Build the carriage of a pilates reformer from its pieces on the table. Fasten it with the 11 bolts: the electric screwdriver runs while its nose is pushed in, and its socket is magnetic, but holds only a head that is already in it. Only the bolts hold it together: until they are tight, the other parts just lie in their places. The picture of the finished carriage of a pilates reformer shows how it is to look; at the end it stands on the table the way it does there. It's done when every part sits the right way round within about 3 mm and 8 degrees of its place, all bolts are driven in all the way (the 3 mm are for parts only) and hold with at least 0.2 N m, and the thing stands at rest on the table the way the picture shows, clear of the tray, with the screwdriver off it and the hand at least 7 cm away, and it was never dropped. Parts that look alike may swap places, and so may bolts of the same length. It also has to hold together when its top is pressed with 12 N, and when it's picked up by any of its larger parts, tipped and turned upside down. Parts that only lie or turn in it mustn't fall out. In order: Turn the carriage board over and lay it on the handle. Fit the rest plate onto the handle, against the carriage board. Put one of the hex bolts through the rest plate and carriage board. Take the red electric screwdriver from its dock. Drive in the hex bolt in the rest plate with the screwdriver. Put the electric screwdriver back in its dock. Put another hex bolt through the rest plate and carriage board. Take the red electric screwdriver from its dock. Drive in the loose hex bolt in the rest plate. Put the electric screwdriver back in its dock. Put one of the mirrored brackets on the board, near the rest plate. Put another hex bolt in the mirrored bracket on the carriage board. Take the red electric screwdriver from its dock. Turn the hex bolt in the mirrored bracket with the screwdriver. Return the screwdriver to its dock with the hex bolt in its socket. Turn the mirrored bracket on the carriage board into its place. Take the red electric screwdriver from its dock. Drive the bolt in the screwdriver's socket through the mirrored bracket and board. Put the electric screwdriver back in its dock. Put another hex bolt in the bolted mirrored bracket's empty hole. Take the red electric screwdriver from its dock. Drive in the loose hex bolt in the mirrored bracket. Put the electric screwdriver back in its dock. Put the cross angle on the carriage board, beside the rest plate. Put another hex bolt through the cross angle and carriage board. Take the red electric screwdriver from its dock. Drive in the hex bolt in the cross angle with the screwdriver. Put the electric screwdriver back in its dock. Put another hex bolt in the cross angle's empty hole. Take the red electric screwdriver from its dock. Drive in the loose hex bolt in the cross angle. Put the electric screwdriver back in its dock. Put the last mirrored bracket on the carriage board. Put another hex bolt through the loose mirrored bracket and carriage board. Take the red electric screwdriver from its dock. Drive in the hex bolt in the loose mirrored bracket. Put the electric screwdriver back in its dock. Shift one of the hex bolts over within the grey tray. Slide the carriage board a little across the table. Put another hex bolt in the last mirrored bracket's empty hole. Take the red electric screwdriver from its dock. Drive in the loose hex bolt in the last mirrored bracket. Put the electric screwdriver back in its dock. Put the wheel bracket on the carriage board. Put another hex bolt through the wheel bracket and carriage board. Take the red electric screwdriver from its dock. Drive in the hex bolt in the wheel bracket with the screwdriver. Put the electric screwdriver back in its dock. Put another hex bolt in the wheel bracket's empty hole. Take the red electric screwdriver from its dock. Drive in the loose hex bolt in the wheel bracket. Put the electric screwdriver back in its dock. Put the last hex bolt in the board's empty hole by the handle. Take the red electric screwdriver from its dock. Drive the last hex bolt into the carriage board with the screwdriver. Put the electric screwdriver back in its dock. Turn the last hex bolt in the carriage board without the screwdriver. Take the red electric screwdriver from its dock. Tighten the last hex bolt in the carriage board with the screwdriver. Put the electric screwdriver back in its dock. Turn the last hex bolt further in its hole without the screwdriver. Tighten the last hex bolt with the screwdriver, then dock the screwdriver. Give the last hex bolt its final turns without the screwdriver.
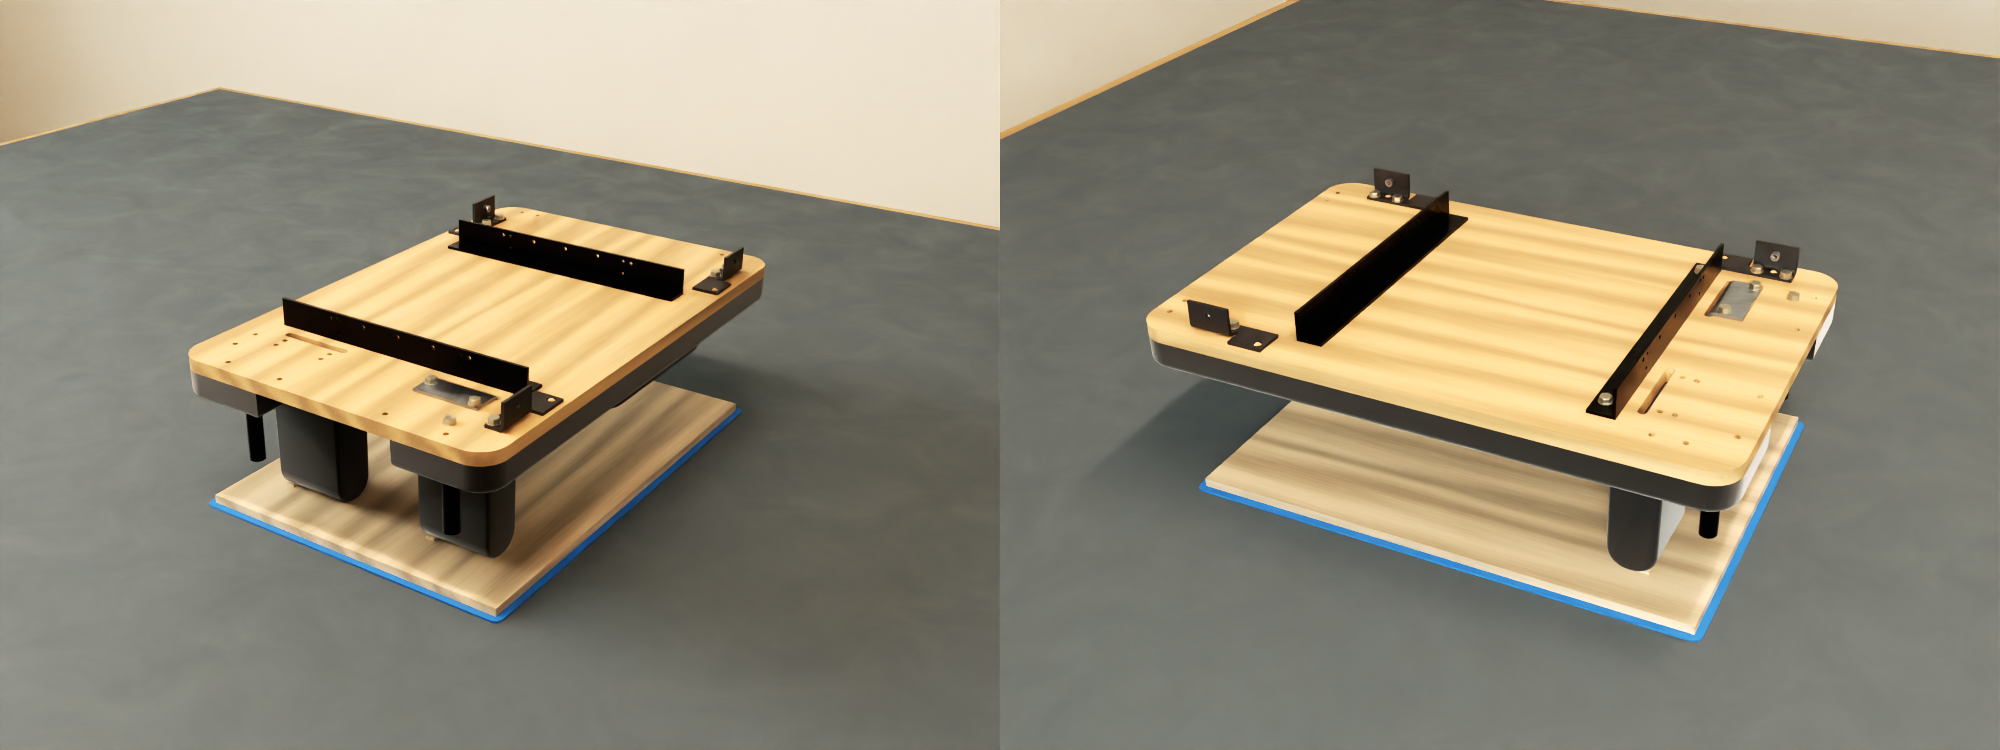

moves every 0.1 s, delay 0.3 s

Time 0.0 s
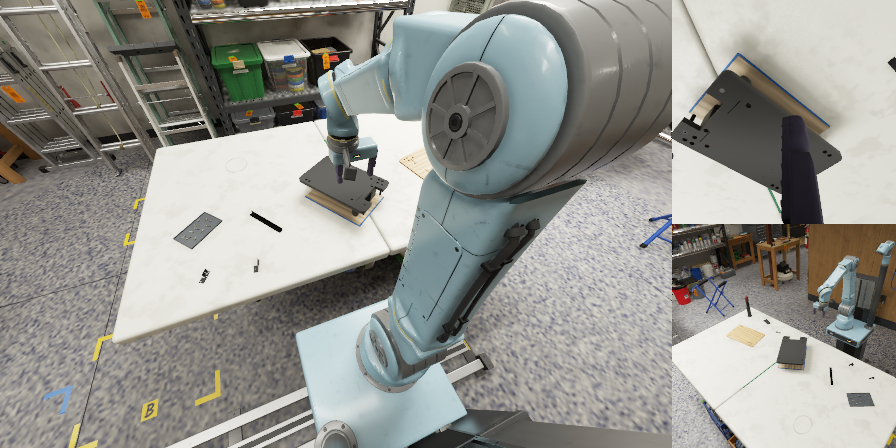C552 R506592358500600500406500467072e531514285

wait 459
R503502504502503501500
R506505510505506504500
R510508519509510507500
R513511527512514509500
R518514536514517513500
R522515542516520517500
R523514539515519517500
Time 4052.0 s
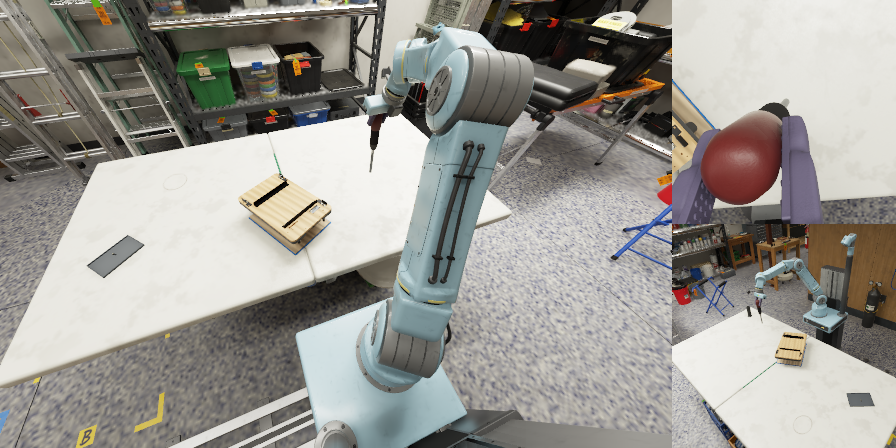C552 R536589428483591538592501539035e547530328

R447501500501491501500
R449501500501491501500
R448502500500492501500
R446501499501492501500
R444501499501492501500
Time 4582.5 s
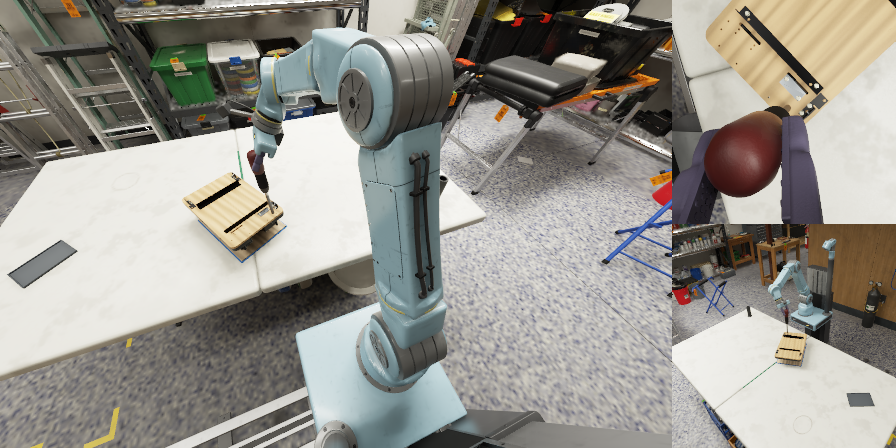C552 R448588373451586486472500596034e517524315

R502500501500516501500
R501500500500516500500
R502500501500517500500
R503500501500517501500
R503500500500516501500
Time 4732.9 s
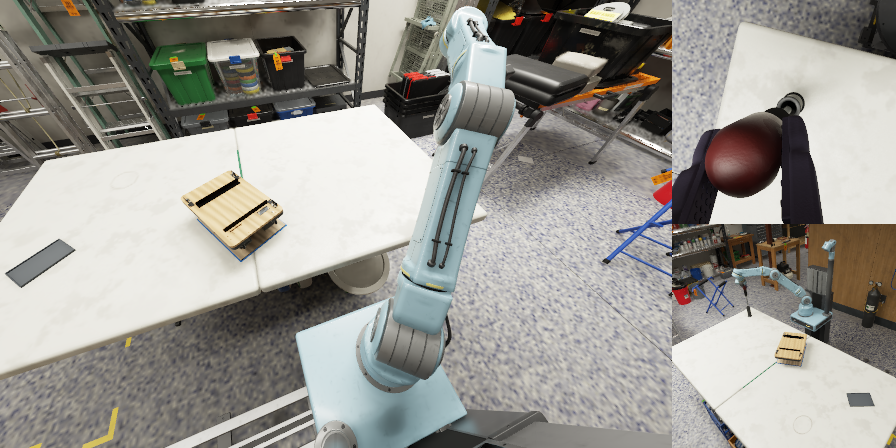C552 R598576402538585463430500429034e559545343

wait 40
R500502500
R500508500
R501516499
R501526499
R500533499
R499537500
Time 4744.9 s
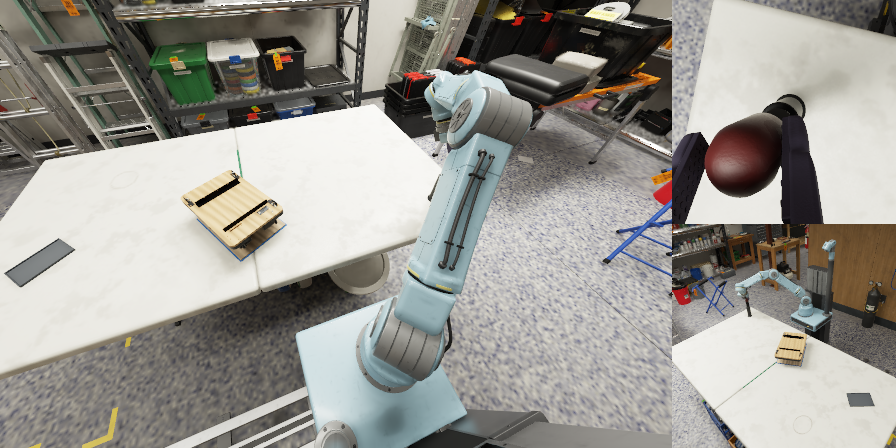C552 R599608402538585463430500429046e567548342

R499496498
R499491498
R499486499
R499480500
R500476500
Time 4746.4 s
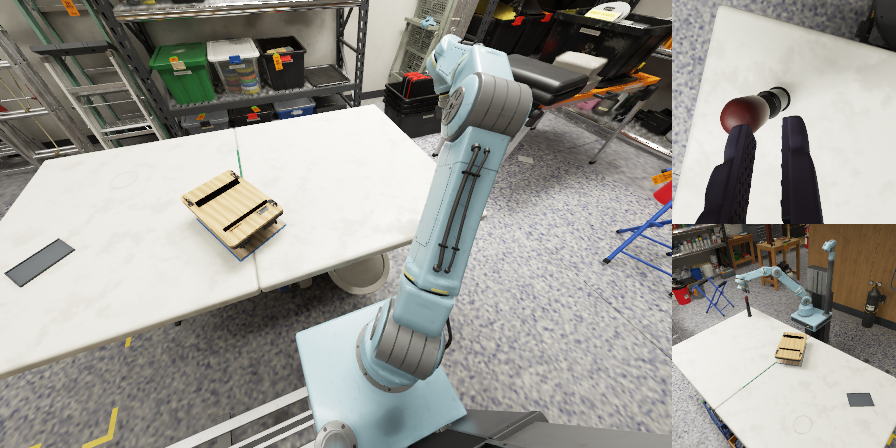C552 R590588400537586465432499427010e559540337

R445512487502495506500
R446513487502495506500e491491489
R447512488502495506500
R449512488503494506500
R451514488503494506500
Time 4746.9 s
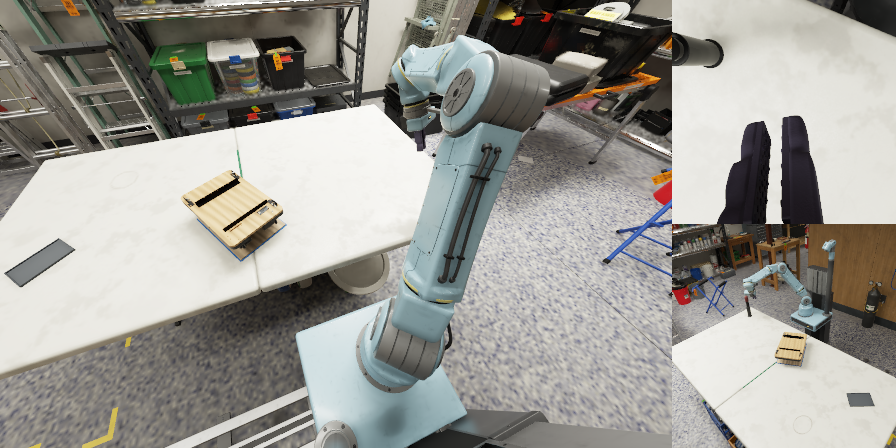C552 R563594393530591472440495420009e553532328

R452515486502495506500
R450514487502495506500
R447513488503494506500
R446514490503494506500e490501504
R447514490503494505500
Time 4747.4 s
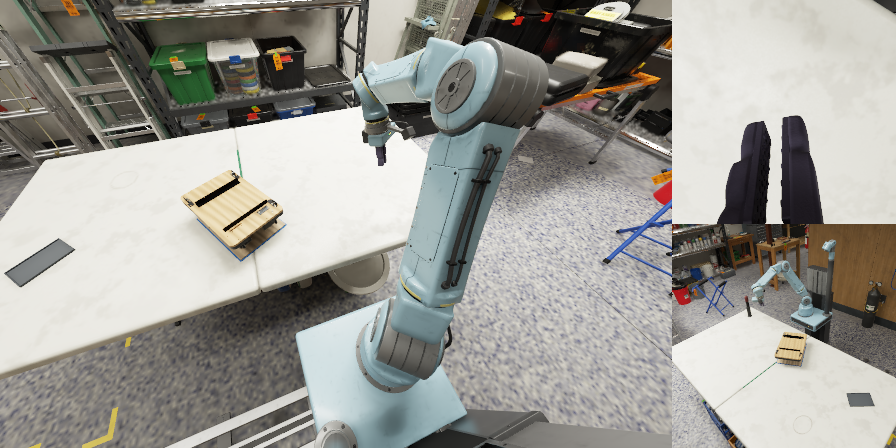C552 R534602386523595479449493414009e548528324

R447514488503494505500
R447513486503494505500
R448514487503494506500
R449515487504494505500
R448513487504495505500e483507511
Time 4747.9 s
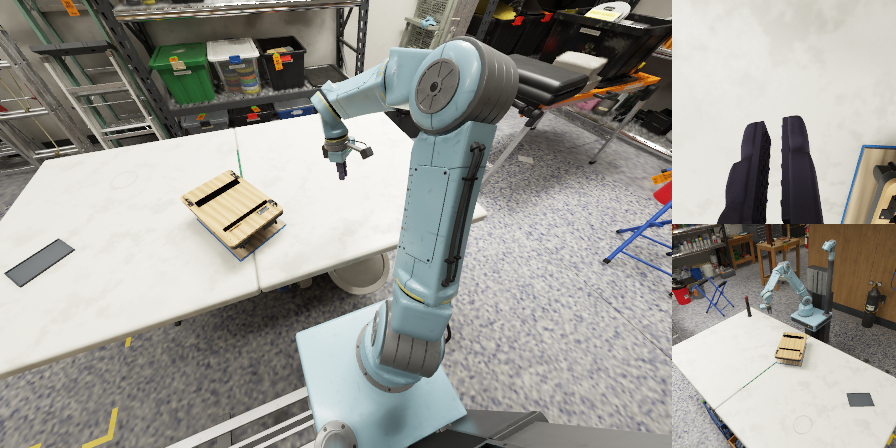C552 R505610380515598486460493408009e540528326

R447512488503494505500
R448514489503494505500
R450514489504495505500
R454512490504495505500
R461511493503495504500
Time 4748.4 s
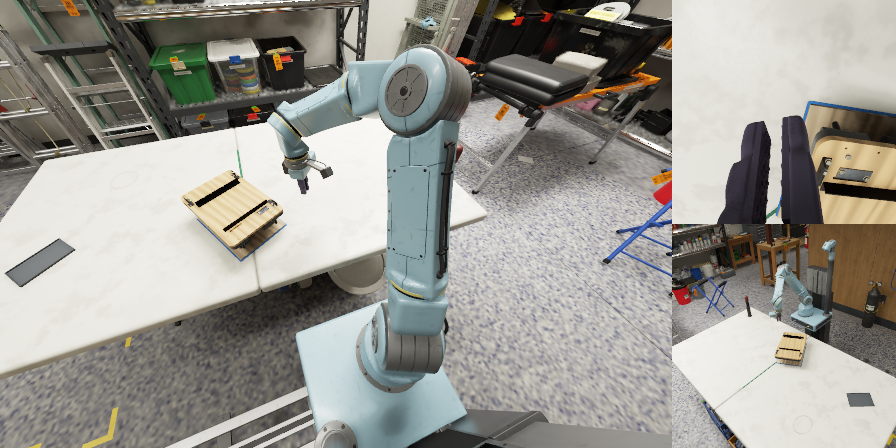C552 R476617373507600493472496404009e530532332

R474514495502497502500
R486516497501499501500
R494514499501499501500
R498510500
R500506500
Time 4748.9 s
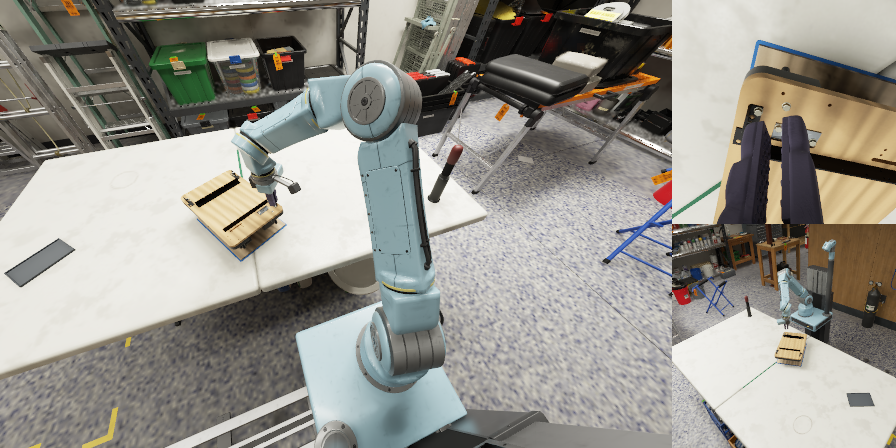C552 R454625369501600500480500402009e518537336

R500503500
R500501500
hold
hold
hold
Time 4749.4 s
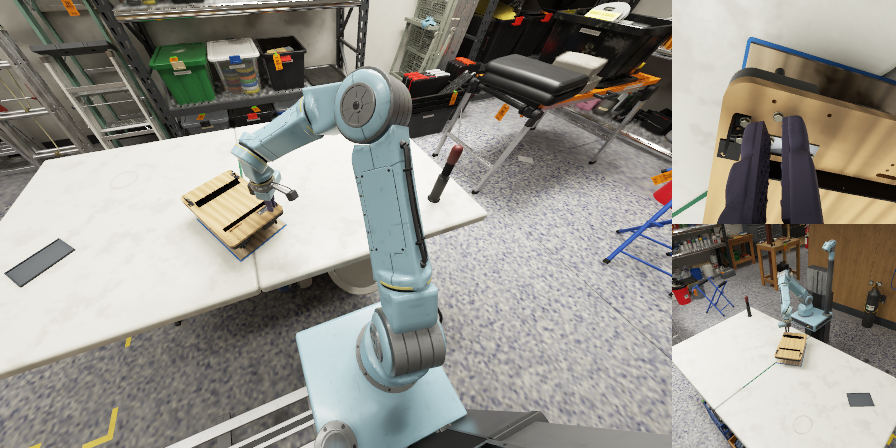C552 R452630368500600500481500402009e516539338

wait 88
R500501500500503500500
R500501500500505500500
R499501500500506500500
R499501500500506500500
R499501500500506500500e500502502
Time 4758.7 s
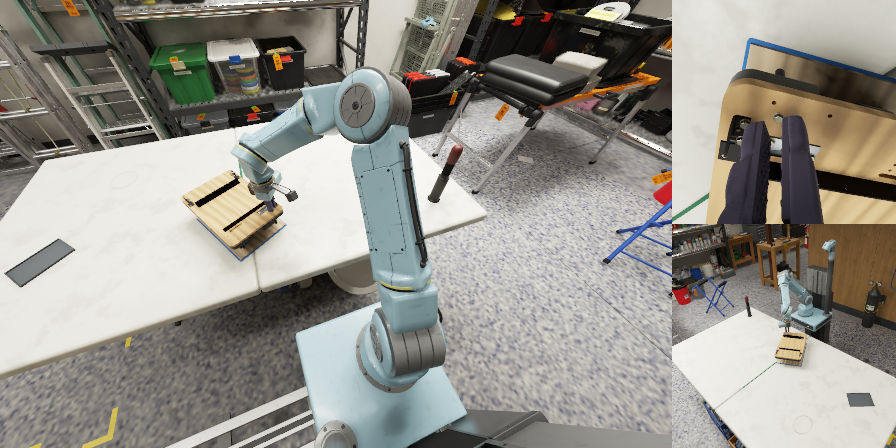C552 R452630369500600500478500402009e516539338

R500501501500506500500
R500502501500506500500
R499502500500506500500
R499501500500506500500
R500501500500506500500
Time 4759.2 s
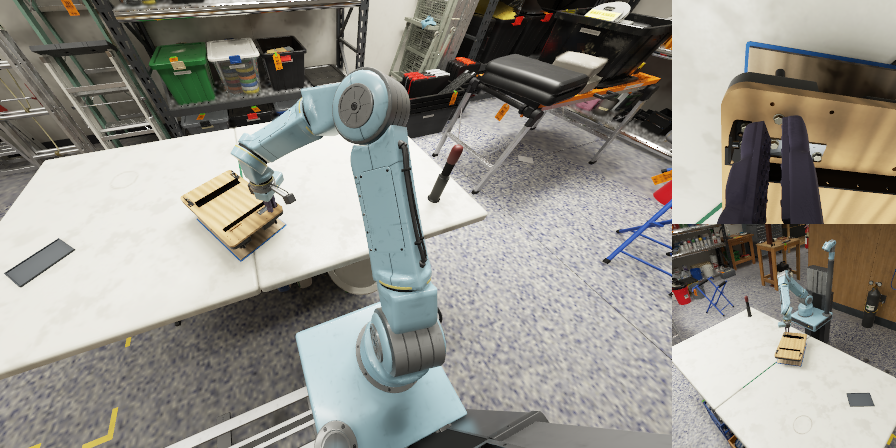C552 R452630369500600500467500406009e516539338

R500501500500506500500
R499501500500505500500
R498501500500506500500
R499502500500506500500
R499501500500505500500
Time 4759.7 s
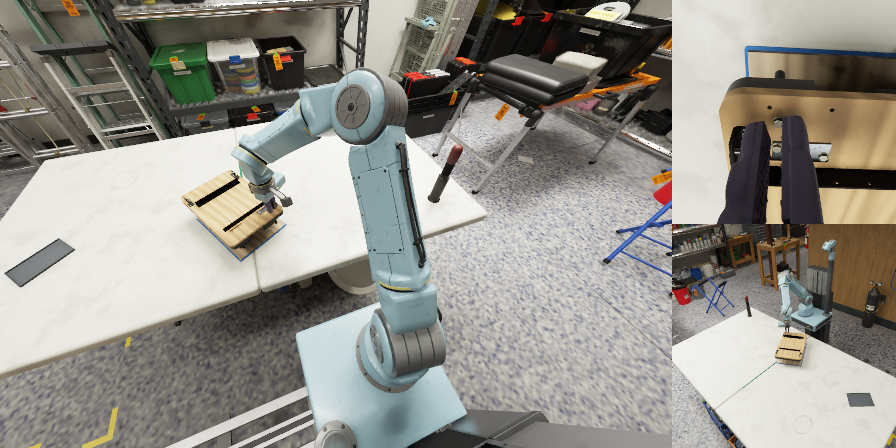C552 R451631369500600500457500410009e515539338

R500500500500504500500
R500500500
R500501500500501500500
hold
R499500500
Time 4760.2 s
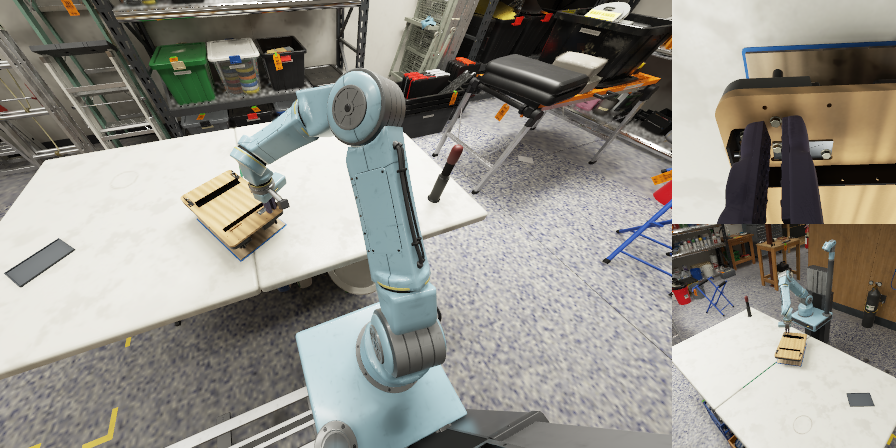C552 R451631369500600500449500414009e514539338

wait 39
R501500501
R502500501
hold
hold
hold
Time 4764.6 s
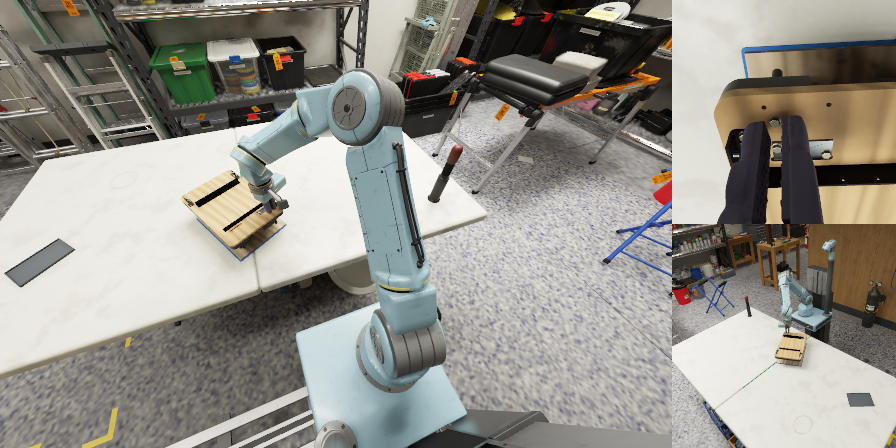C552 R451632369500600500448500414009e514539338

hold
hold
hold
hold
hold
hold
hold
hold
hold
hold
hold
hold
hold
hold
hold
hold
hold
hold
hold
R499500501
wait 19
R500500499
R499500498
hold
hold
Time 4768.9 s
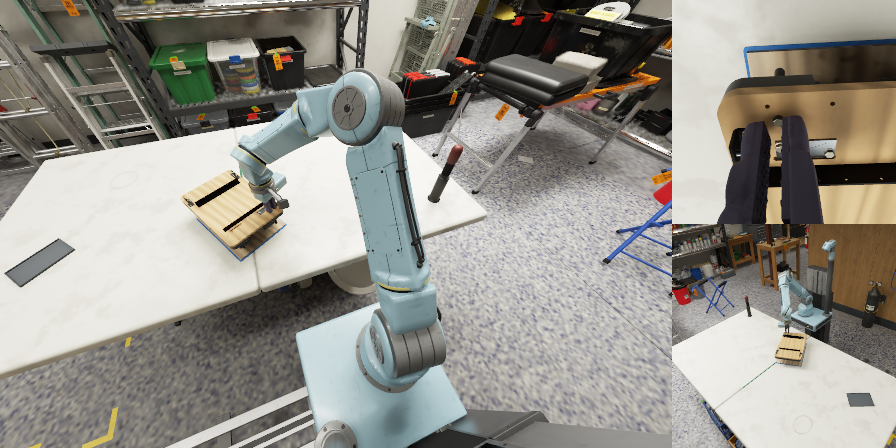C552 R451632369500600500448500414009e514540338

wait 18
R500501500
R500503500
R500505500e501506501
hold
hold
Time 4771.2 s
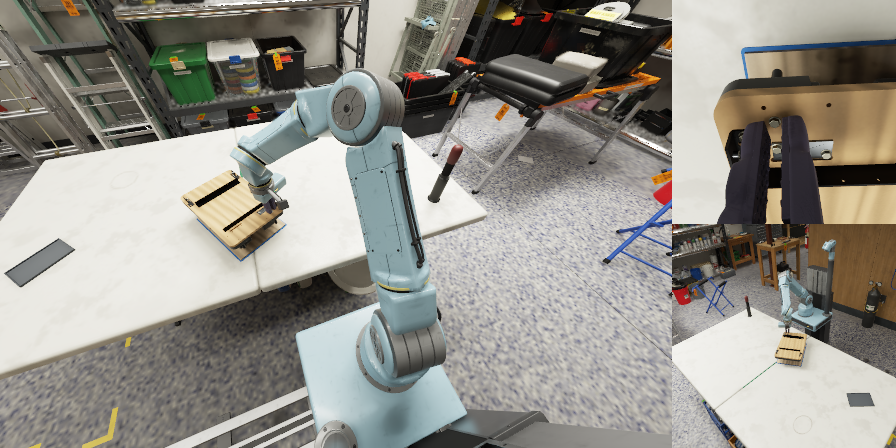C552 R450632369500600500448500414009e513539338

hold
R500501500
hold
hold
hold
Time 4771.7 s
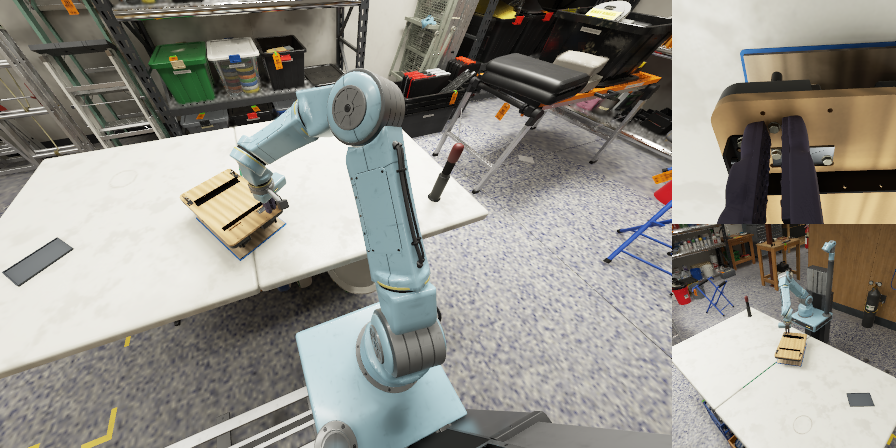C552 R450632369500600500448500414009e514540338

hold
hold
hold
hold
hold
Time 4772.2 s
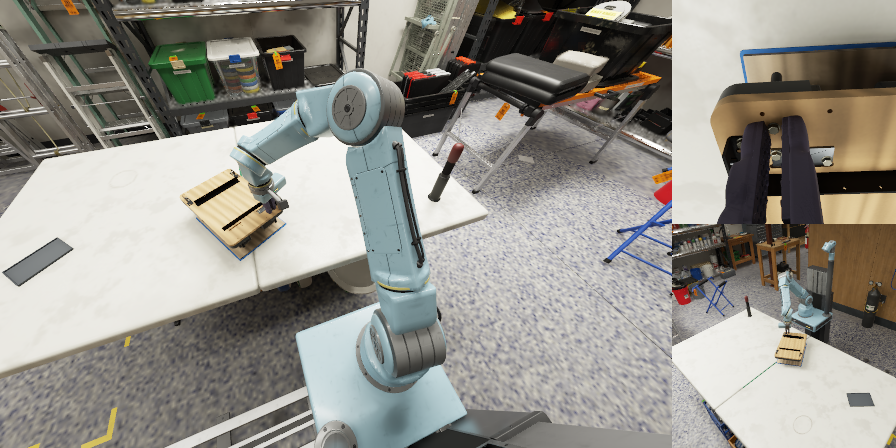C552 R450632369500600500448500414009e514540338

hold
hold
hold
hold
hold
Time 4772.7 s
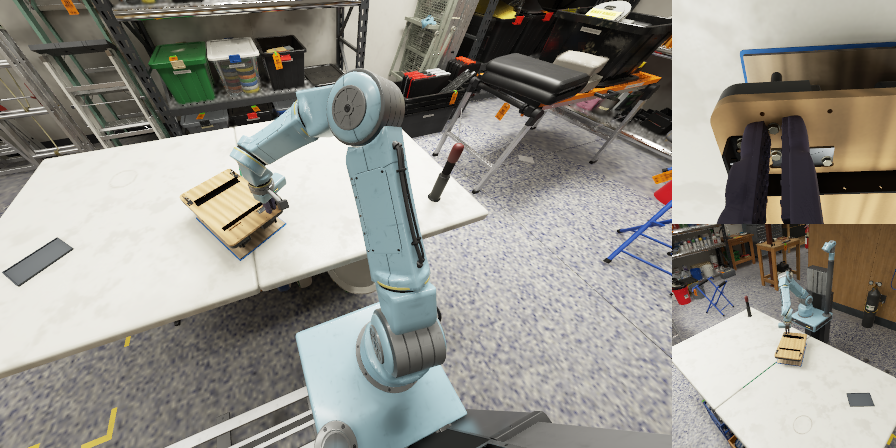C552 R450632369500600500448500414009e514540338

R501500501
R502500502
R501500502
R500500501
hold
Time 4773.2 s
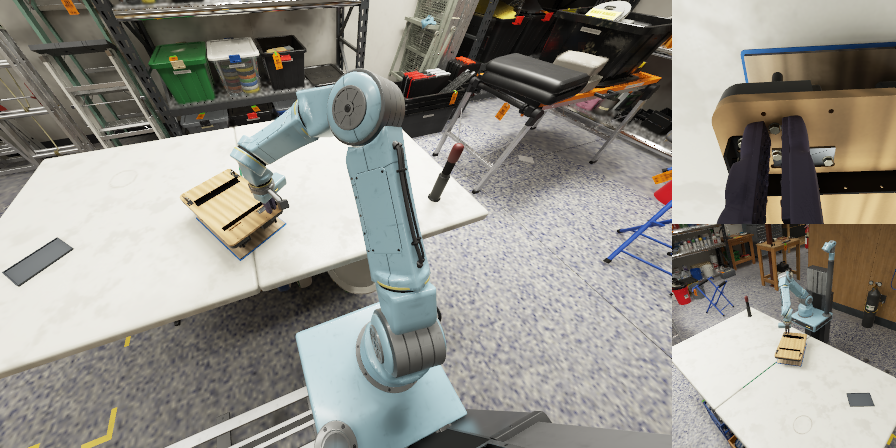C552 R451632369500600500448500414009e514540338

R500500500500500500491
hold
hold
hold
R500500500
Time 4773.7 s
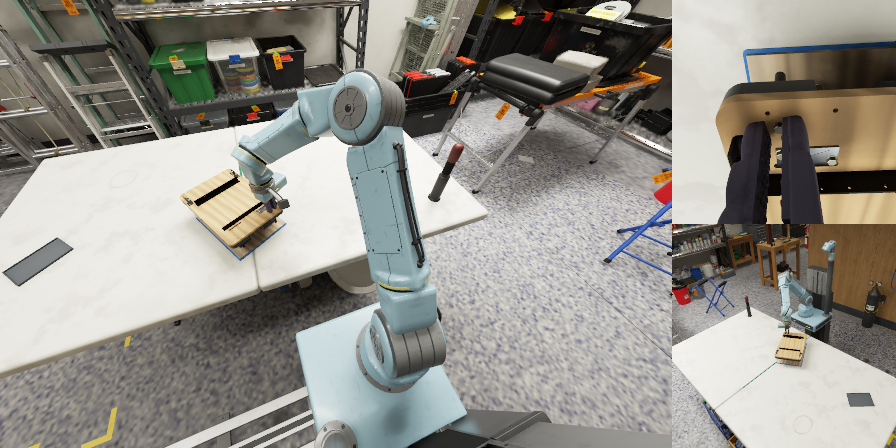C552 R451632369500600500448500414005e514540338

hold
hold
hold
hold
hold
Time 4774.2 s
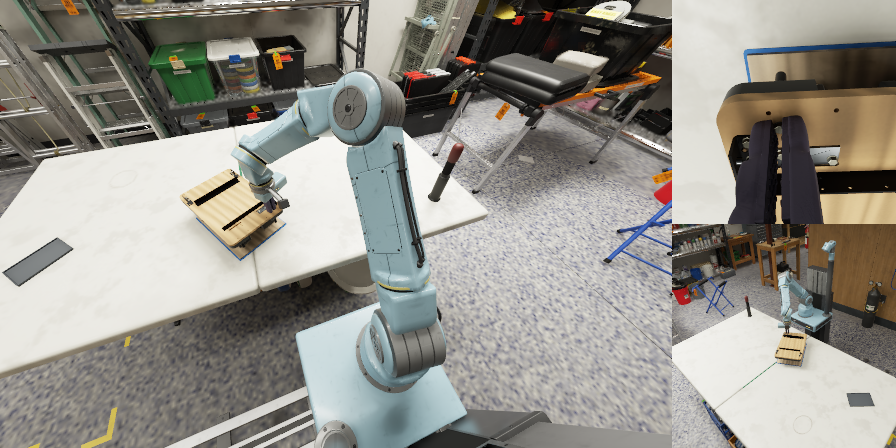C552 R451632369500600500448500414005e514540338

hold
hold
hold
hold
hold
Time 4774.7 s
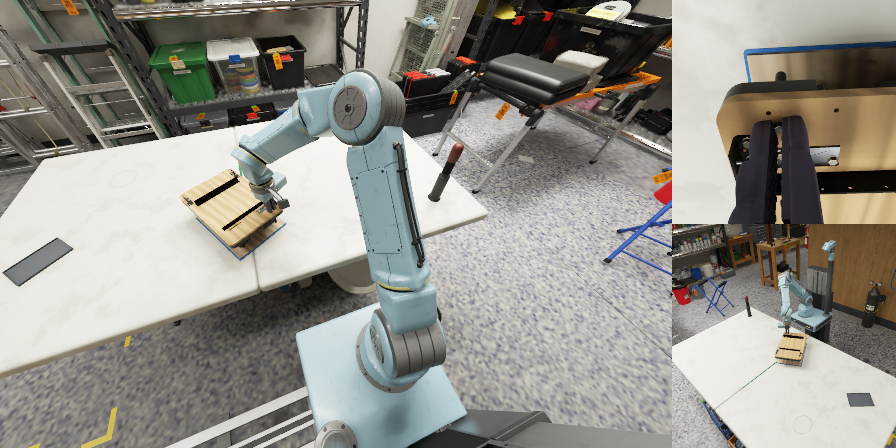C552 R451632369500600500448500414005e514540338

hold
hold
hold
hold
hold
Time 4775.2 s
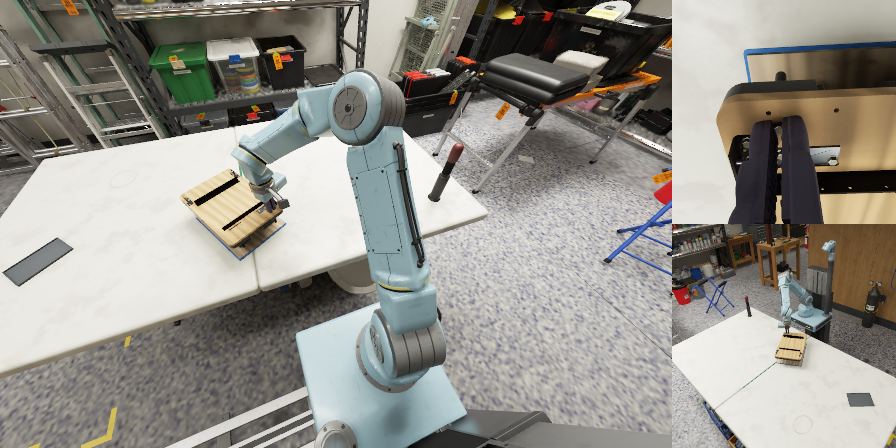C552 R451632369500600500448500414005e514540338

hold
hold
hold
hold
hold
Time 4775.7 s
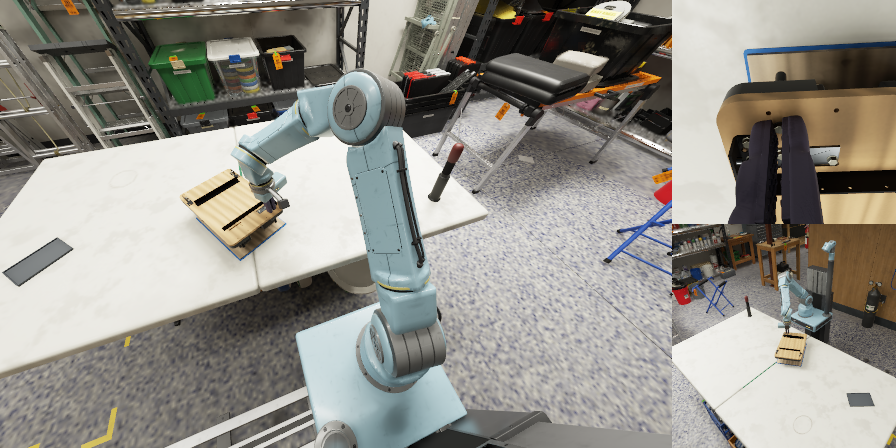C552 R451632369500600500448500414005e514540338

hold
hold
hold
hold
hold
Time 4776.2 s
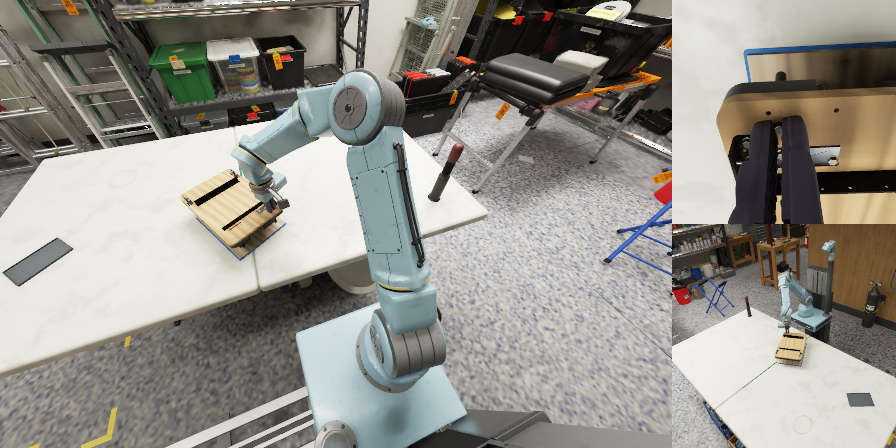C552 R451632369500600500448500414005e514540338

R500500500500501500500
R500501500500507500500
R500501500500514500500
R500501500500517500500
R500500500500517500500
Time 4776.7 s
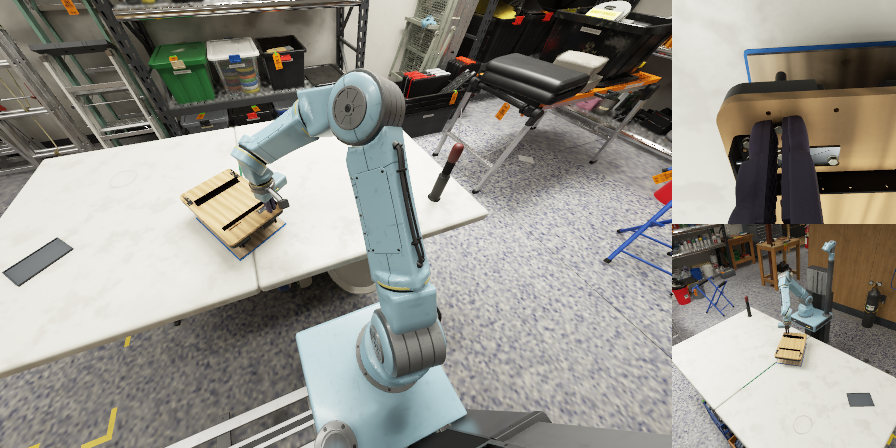C552 R451632369500600500446500416005e514540338

R500500500500517500500
R500500501500517500500
R500500501500517500500
R500500500500516500500
R500500500500511500500
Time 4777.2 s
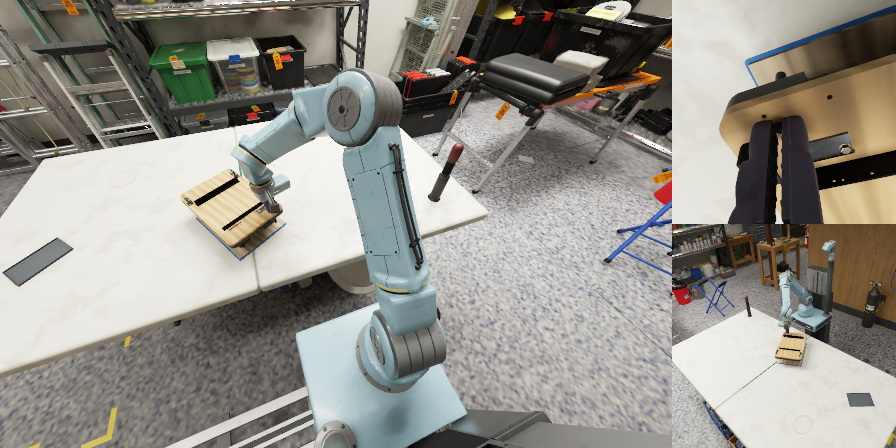C552 R451632369500600500423500436005e512539336

hold
hold
hold
hold
hold
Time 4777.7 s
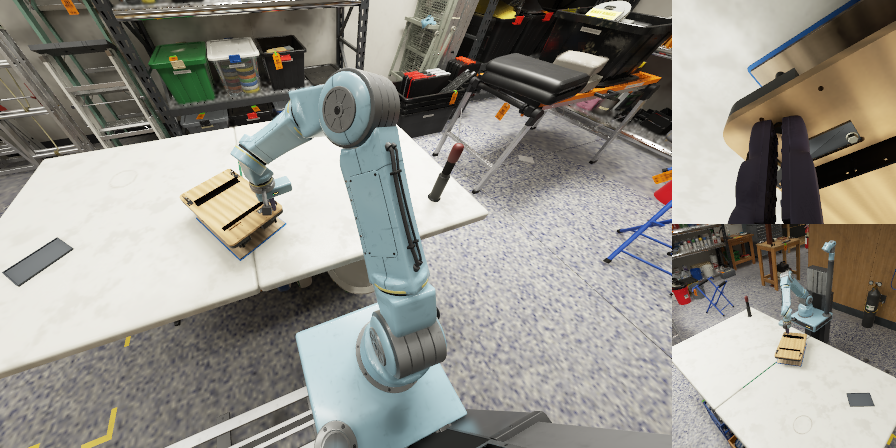C552 R451632369500600500412500452005e511538335

hold
hold
hold
hold
hold
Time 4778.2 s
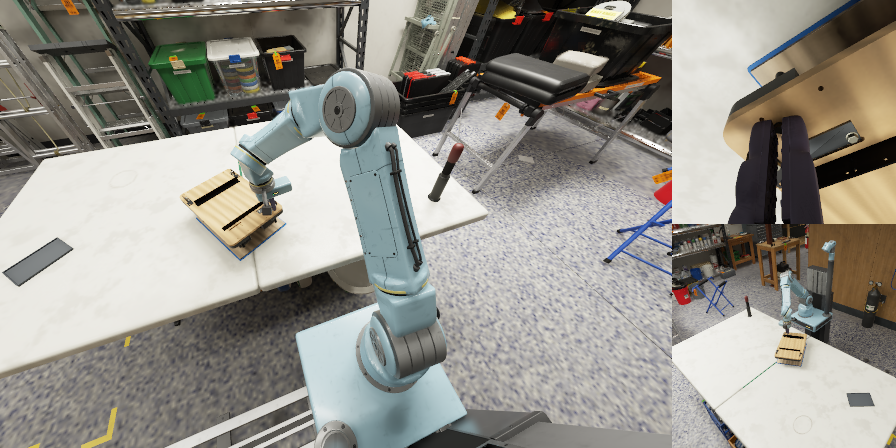C552 R451632369500600500412500452005e511538335

hold
hold
hold
hold
hold
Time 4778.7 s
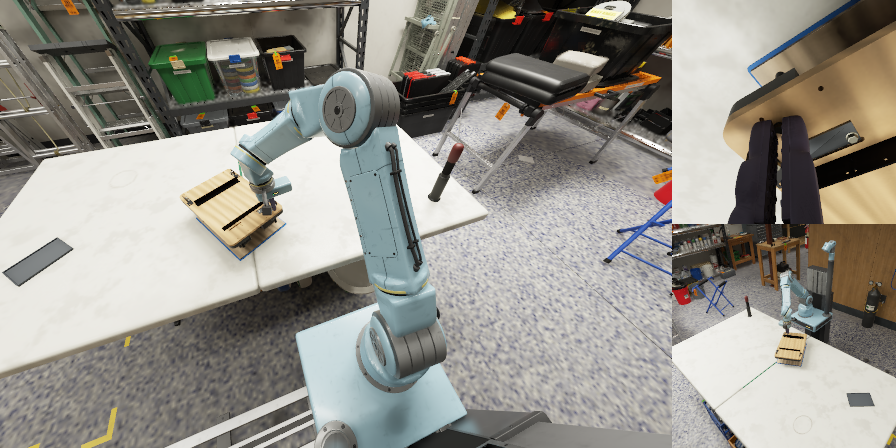C552 R451632369500600500412500452005e511538335

hold
hold
hold
hold
hold
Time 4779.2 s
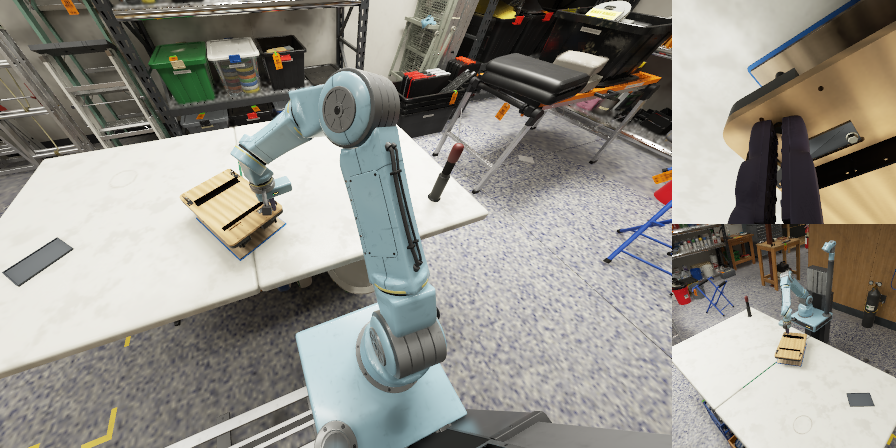C552 R451632369500600500412500452005e511538335

hold
hold
hold
hold
hold
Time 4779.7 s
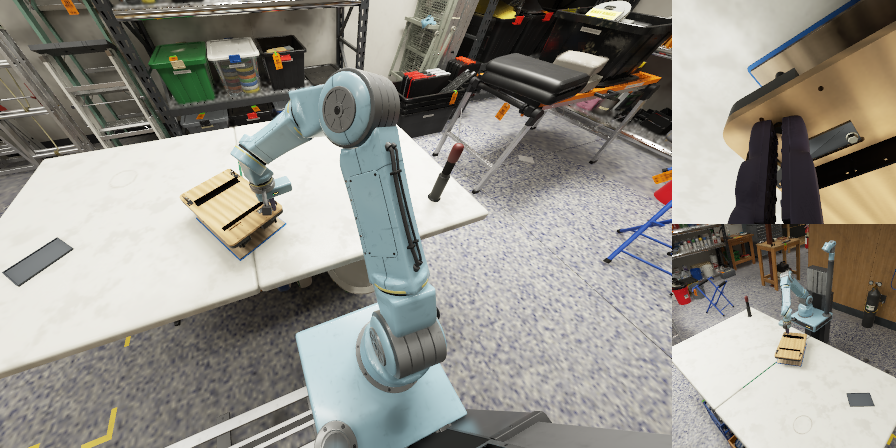C552 R451632369500600500412500452005e511538335

hold
hold
hold
hold
hold
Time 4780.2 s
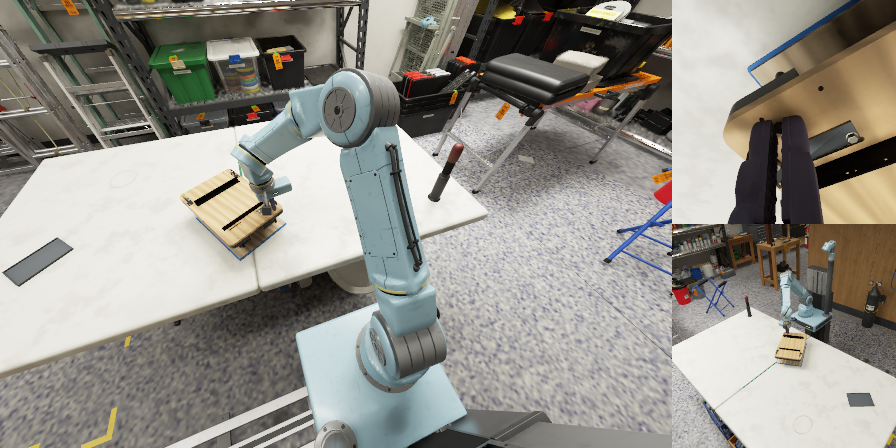C552 R451632369500600500412500452005e511538335

hold
hold
hold
hold
hold
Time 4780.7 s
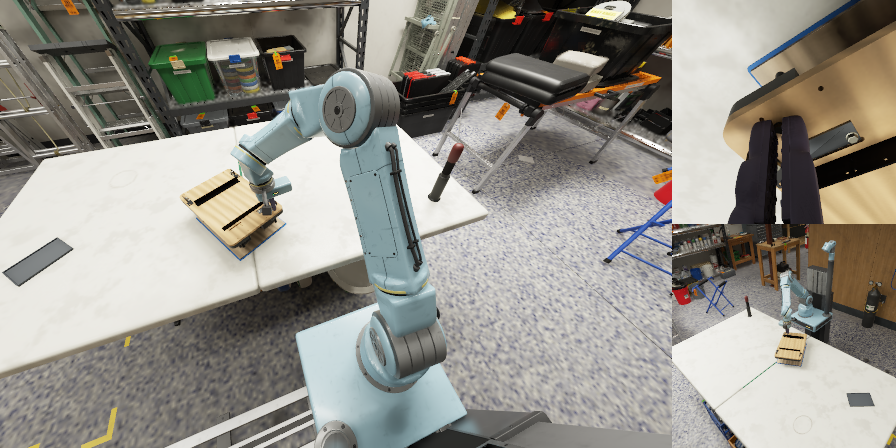C552 R451632369500600500412500452005e511538335

hold
hold
hold
hold
hold
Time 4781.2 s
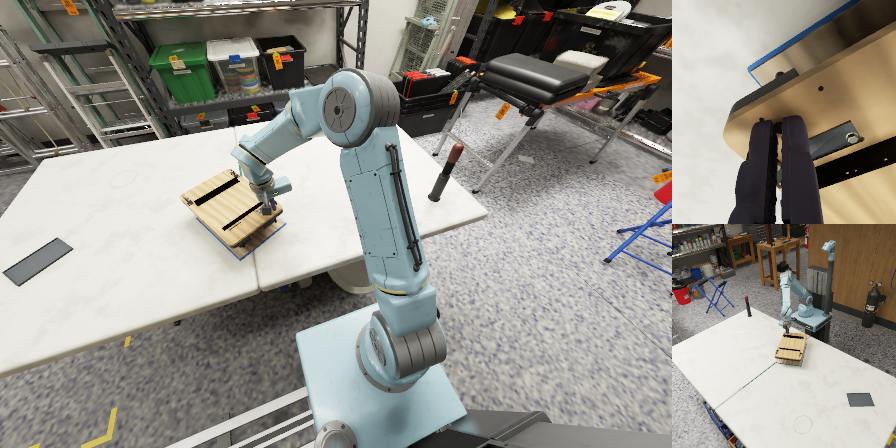C552 R451632369500600500412500452005e511538335

hold
hold
hold
hold
hold
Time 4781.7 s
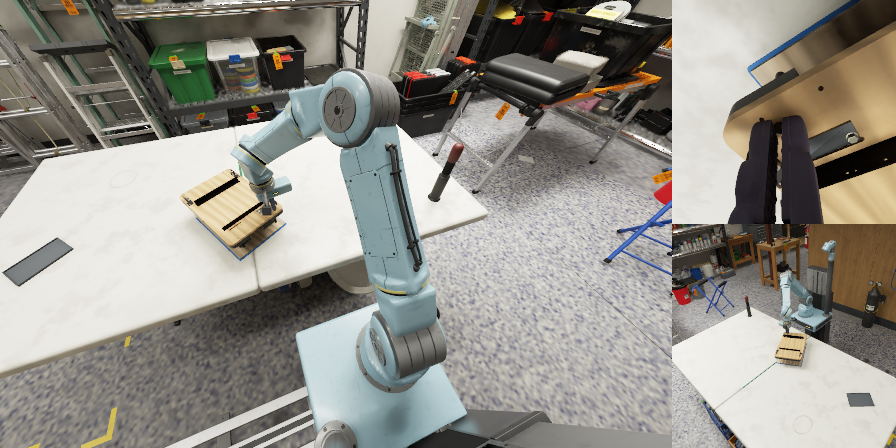C552 R451632369500600500412500452005e511538335

hold
hold
hold
hold
hold
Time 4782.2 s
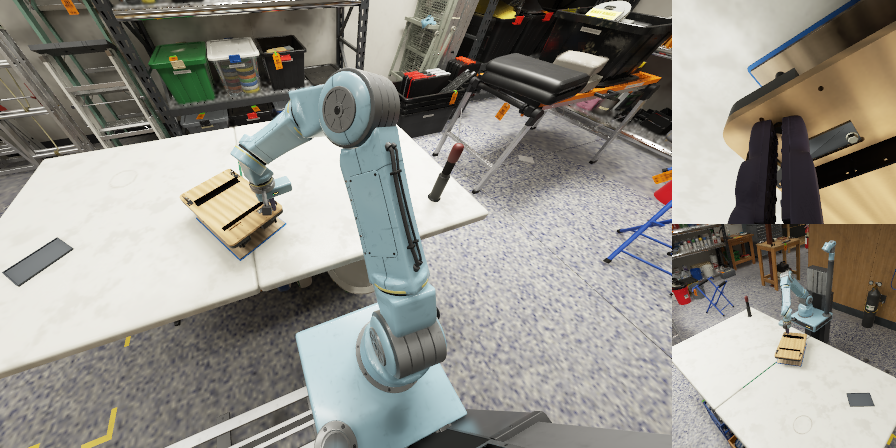C552 R451632369500600500412500452005e511538335

hold
hold
hold
hold
hold
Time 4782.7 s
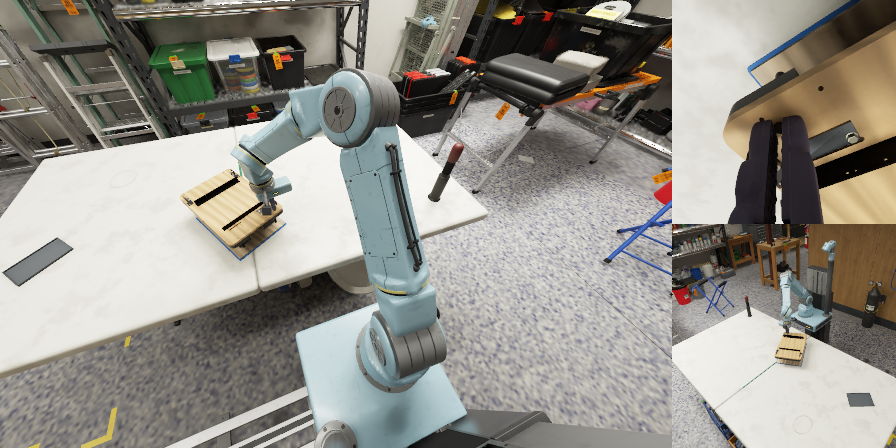C552 R451632369500600500412500452005e511538335

hold
hold
hold
hold
hold
